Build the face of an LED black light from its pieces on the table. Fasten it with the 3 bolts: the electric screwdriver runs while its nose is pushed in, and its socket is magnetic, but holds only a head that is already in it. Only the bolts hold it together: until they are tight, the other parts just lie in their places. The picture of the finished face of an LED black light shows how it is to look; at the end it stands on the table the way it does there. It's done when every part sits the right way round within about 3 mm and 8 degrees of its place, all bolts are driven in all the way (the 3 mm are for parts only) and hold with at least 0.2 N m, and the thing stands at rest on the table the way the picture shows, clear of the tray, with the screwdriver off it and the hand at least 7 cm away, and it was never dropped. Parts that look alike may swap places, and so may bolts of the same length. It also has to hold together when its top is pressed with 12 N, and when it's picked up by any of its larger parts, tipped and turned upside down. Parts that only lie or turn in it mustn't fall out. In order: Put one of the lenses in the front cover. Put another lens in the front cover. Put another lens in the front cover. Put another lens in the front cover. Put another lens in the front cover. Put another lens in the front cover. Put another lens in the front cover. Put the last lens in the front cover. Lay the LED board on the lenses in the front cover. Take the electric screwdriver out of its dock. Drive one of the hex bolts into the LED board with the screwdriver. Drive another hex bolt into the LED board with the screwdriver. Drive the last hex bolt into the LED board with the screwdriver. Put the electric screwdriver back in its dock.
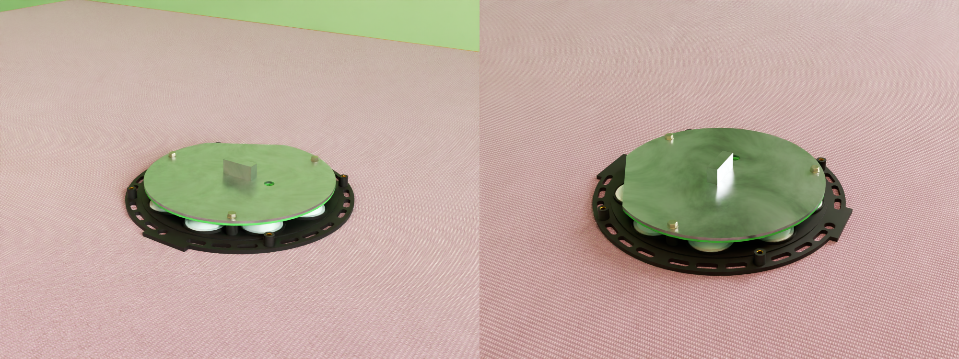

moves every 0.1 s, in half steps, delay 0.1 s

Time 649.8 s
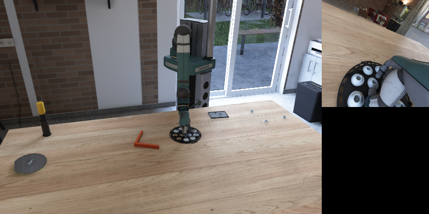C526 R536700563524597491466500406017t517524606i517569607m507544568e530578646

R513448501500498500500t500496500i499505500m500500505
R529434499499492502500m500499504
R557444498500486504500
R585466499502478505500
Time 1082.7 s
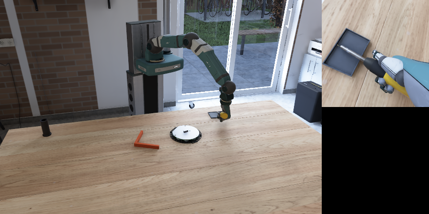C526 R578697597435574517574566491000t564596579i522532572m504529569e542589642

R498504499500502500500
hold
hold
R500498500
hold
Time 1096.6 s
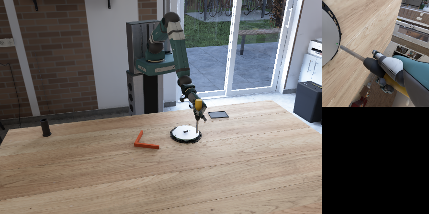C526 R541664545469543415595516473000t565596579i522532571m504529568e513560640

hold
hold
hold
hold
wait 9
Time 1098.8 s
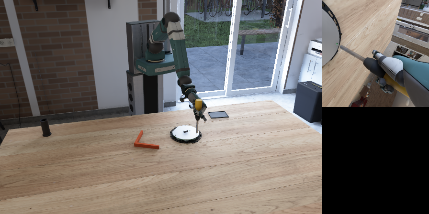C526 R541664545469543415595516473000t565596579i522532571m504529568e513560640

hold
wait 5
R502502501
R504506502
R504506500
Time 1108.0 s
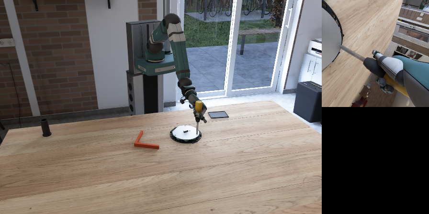C526 R542667545469543415595515473000t565596579i522532571m504529568e513561639

R502504501
R500504500
R498504499
R499504497
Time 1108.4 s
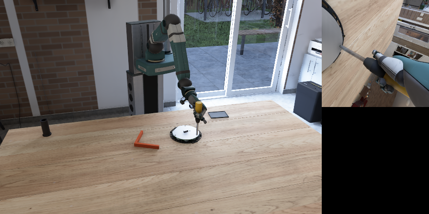C526 R542668545469543415595515473000t565596579i522532571m504529568e514562639

R497506497
R495510496
R495510496499500502500
R495510496499500502500
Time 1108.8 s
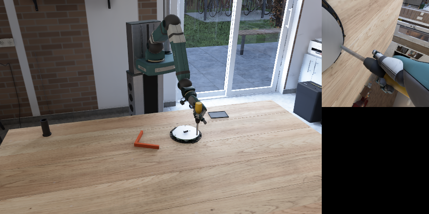C526 R542668544469544416595515473000t565596579i522532571m504529568e514563638

R493510497
hold
R494508498
hold
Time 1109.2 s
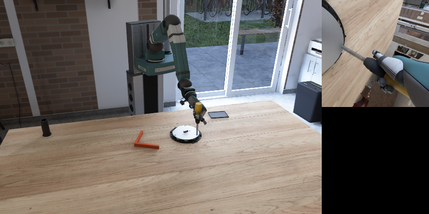C526 R541669544469545416595515473000t564596579i522532571m504529568e514563638

hold
R494508498
hold
hold
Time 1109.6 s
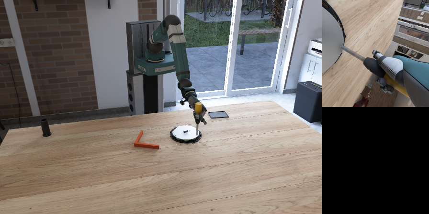C526 R542669544469545416595515473000t564596579i522532571m504529568e514563638

R494510498
hold
R493510497
hold
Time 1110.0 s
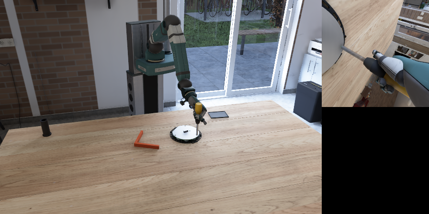C526 R542669544469545416595515473000t564596579i522532571m504529568e514563638

hold
R494510498
hold
R493510497
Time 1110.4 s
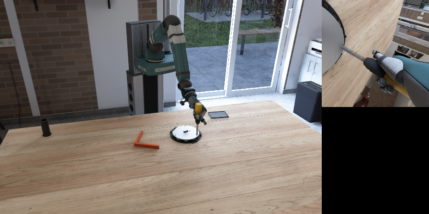C526 R542669544469545416595515473000t564596579i522532571m504529568e514563638

Ri500502492
hold
R494512498
hold
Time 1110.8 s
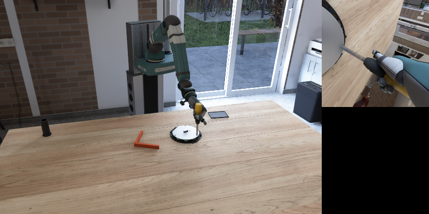C526 R542670544469545416595515473000t564596579i522532571m504529568e514564638

R493512497m501506489
hold
R492512499
hold
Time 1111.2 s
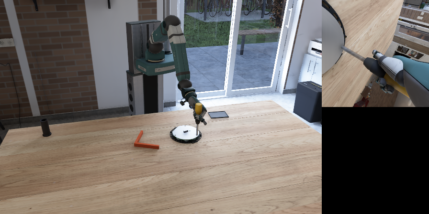C526 R542670544469545416595515473000t564596579i522532571m504529568e514564637

R493514497
hold
hold
hold
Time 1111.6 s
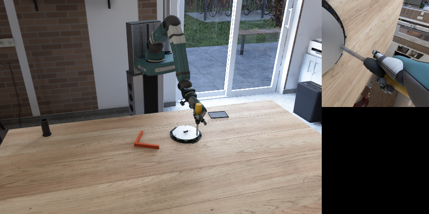C526 R542670544469545416595515473000t564596579i522532571m504529568e514564637

hold
hold
R493514497
hold
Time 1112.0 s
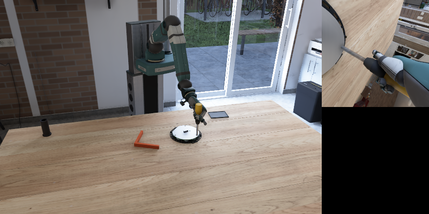C526 R542670544469545416595515473000t564596579i522532571m504529568e514564637

hold
R491514496
R490514498
hold
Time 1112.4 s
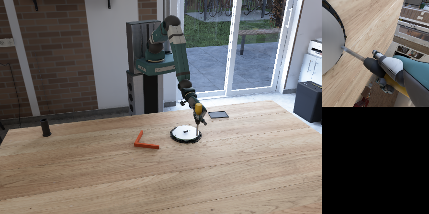C526 R542670544469545416595515473000t564596579i522532571m504529568e514564637

hold
hold
R493516497
R491516496
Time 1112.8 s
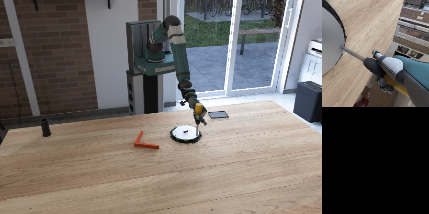C526 R542670544469544416595515473000t565596579i522532571m504529568e514564637

hold
Rm501506489
hold
hold
hold
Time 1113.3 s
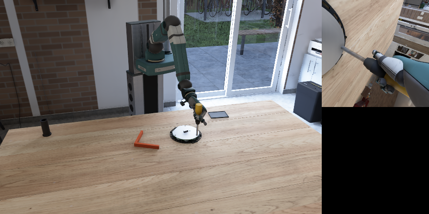C526 R542670544469545416595515473000t565596579i522531571m504529568e514564637

hold
hold
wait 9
R492510499
R494506500
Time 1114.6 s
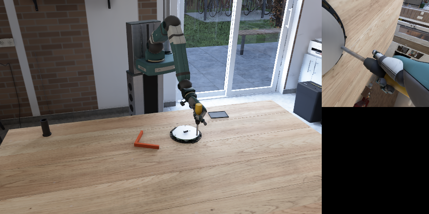C526 R542670544469545416595515473000t565596579i522531571m504529568e514564637

R496502500
R497500501496498500500
R499500502
R499498502
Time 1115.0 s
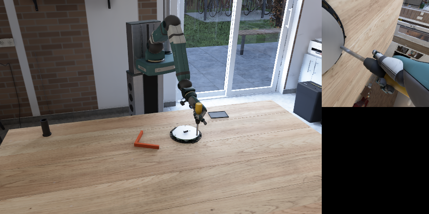C526 R542669544469544416595515473000t565596579i522531571m504529568e514563638

R497498503497500497500
R492500503496504494500
R485500505497506488500
R480502507496510483500
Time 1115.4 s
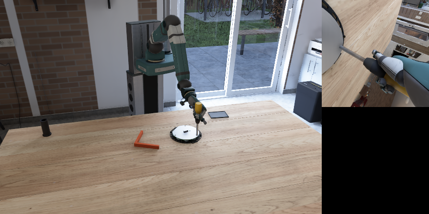C526 R541669545469543415595513472000t565596579i522531571m504529568e514563638

R473504508495512476500
R468506510495514472500
R465510511495516470500
R467510512495514470500
